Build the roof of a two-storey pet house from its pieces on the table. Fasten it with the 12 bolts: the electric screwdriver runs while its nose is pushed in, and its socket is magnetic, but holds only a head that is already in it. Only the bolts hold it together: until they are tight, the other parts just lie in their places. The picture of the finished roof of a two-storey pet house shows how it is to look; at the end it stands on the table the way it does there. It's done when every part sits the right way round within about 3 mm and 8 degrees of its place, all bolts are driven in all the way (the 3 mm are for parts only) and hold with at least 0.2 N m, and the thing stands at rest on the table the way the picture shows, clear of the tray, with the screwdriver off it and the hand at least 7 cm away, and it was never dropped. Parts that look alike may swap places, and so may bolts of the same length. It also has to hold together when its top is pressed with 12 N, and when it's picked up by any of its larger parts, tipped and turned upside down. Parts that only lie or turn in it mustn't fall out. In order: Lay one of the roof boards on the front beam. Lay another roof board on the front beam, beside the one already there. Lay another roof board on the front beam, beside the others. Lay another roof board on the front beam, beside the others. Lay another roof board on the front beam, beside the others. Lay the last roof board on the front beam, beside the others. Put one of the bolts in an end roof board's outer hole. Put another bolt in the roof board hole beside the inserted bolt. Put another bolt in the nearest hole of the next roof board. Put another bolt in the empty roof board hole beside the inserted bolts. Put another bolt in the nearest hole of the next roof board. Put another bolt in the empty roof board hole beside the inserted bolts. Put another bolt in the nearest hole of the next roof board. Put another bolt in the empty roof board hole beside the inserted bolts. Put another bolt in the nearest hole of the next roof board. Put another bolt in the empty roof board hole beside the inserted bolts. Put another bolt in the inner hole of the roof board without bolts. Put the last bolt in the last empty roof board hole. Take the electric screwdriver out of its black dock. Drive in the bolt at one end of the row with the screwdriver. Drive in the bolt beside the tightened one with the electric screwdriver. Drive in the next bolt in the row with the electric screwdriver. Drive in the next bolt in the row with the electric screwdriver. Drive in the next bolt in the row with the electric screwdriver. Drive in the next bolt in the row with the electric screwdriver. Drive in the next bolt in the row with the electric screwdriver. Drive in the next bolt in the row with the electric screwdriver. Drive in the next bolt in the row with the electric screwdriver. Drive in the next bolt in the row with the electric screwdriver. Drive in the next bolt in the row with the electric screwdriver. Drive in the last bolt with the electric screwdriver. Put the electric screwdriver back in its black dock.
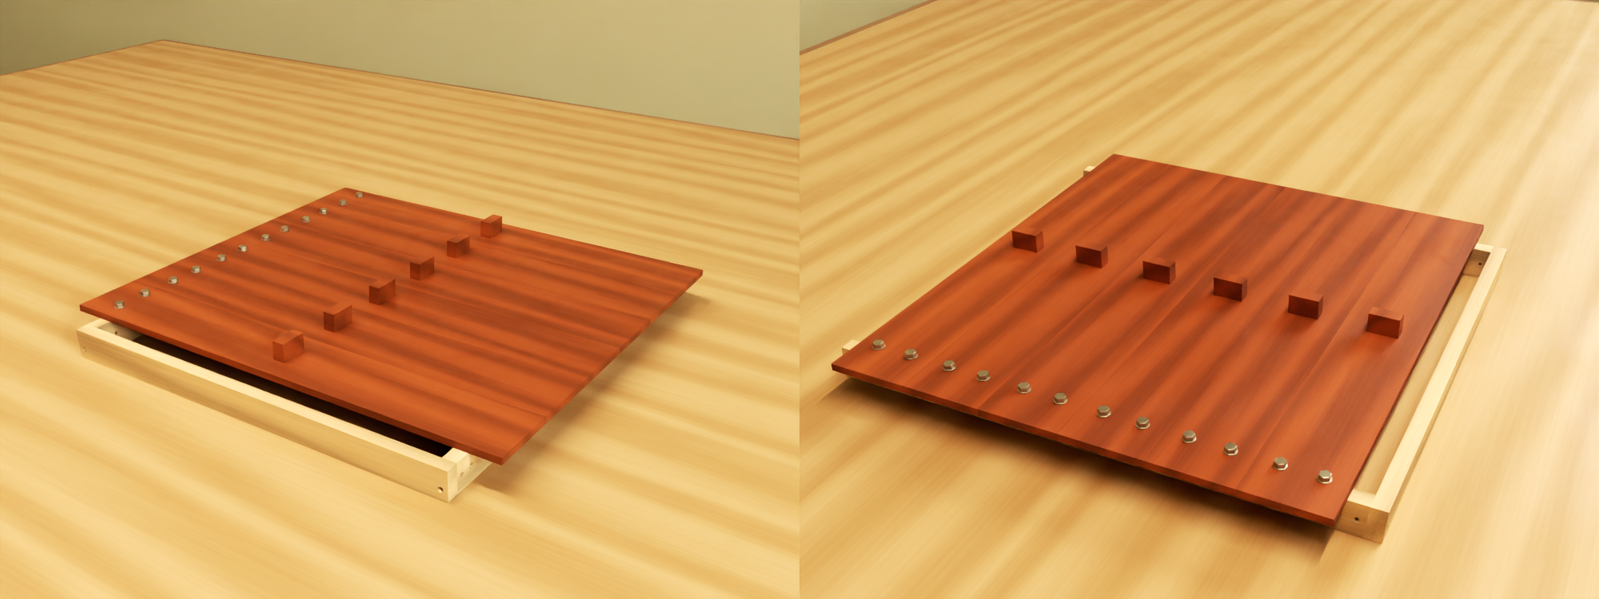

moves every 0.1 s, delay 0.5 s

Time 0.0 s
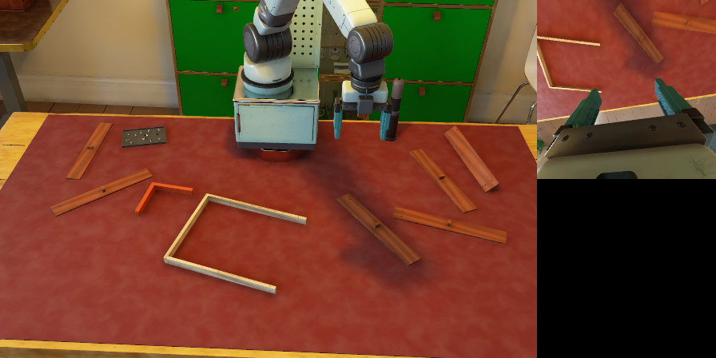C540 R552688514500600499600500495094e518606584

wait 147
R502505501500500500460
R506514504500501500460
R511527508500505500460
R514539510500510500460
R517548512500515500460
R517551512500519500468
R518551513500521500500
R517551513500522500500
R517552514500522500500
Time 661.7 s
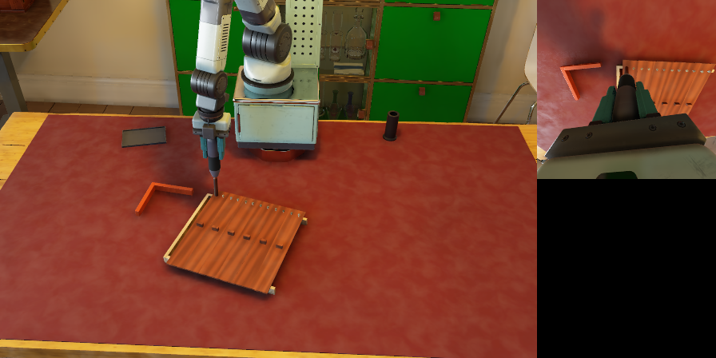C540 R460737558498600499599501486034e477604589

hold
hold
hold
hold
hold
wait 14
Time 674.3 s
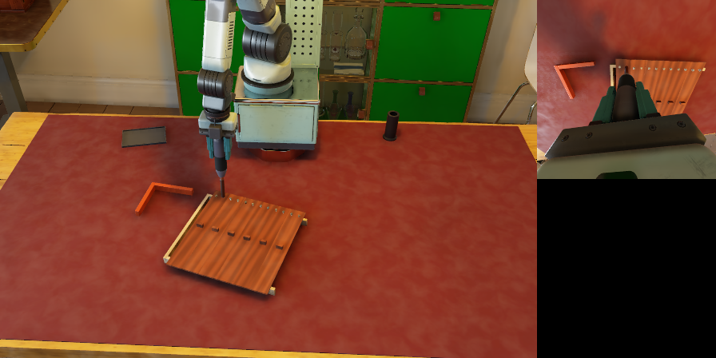C540 R465735556499600499599501486034e478603590

hold
hold
hold
hold
hold
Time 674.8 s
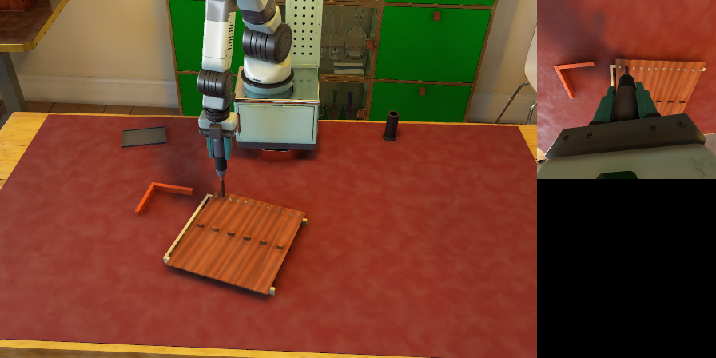C540 R465735556499600499599501486034e478603590

hold
hold
hold
hold
hold
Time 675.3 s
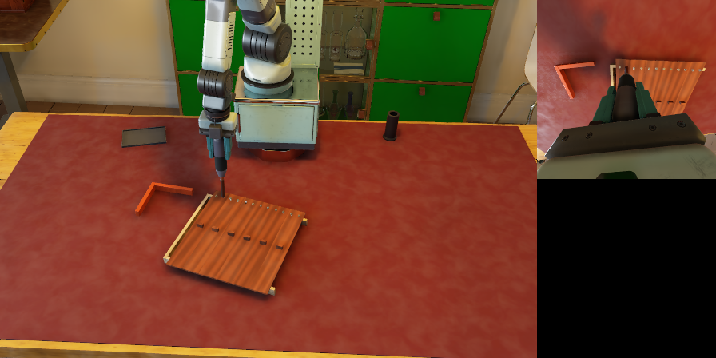C540 R465735556499600499599501486034e478603590

hold
hold
hold
hold
hold
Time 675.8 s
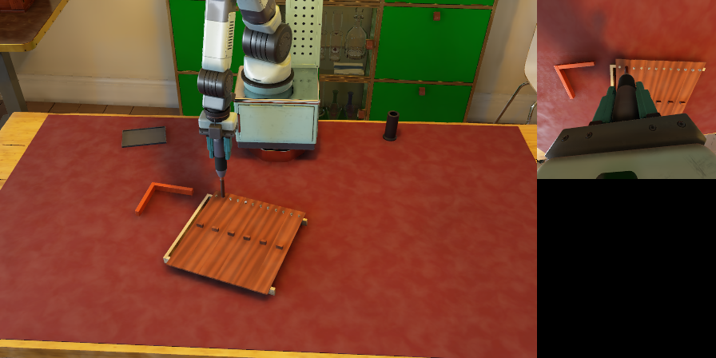C540 R465735556499600499599501486034e478603590

hold
hold
hold
hold
hold
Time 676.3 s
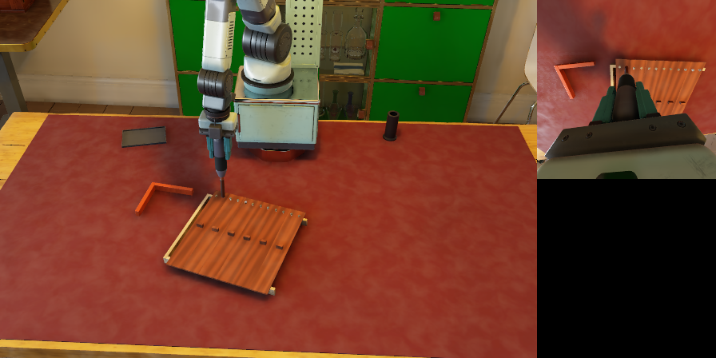C540 R465735556499600499599501486034e478603590

hold
hold
hold
hold
hold
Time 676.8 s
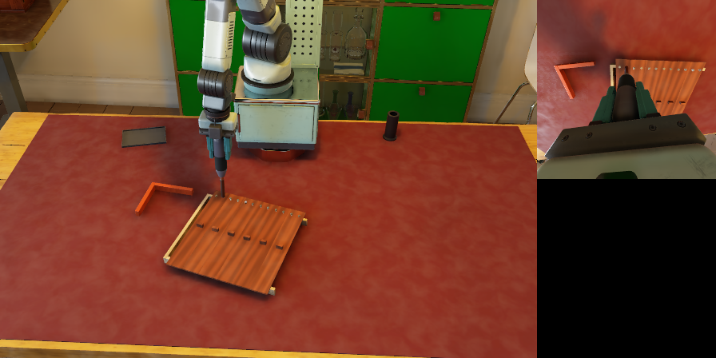C540 R465735556499600499599501486034e478603590

hold
hold
hold
hold
hold
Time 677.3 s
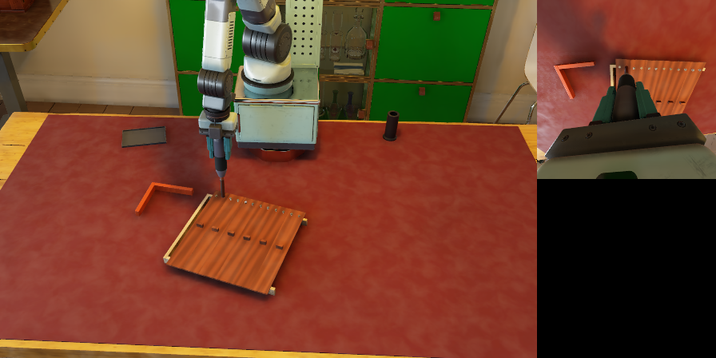C540 R465735556499600499599501486034e478603590

hold
hold
hold
hold
hold
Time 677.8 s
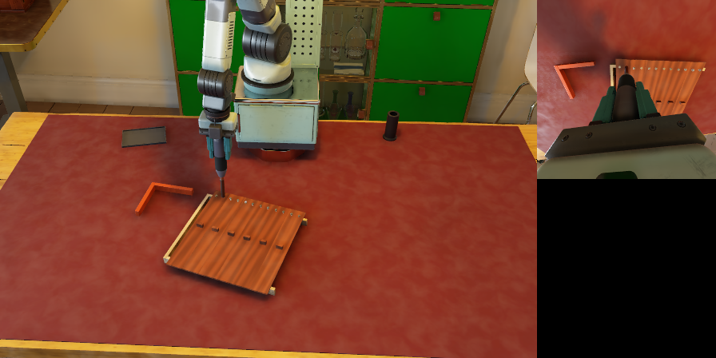C540 R465735556499600499599501486034e478603590

hold
hold
hold
hold
hold
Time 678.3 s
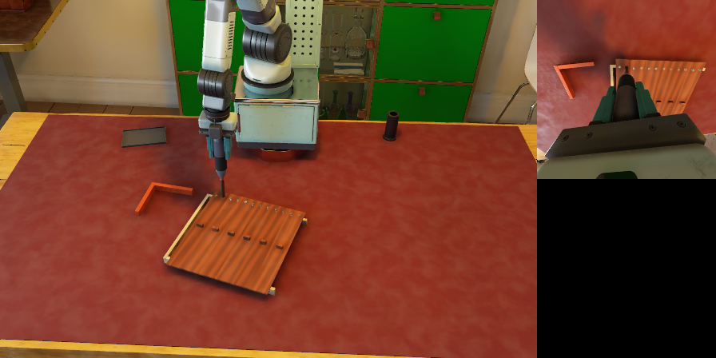C540 R465735556499600499599501486034e478603590

hold
hold
hold
hold
hold
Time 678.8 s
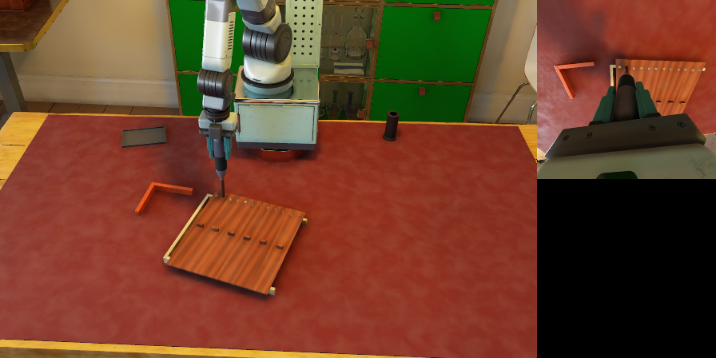C540 R465735556499600499599501486034e478603590

hold
hold
hold
hold
hold
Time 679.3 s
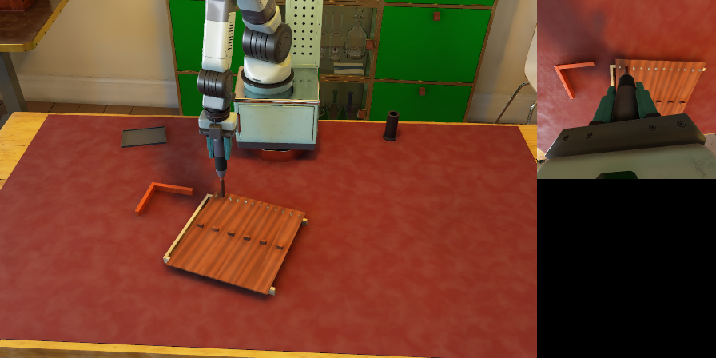C540 R465735556499600499599501486034e478603590

hold
hold
hold
hold
hold
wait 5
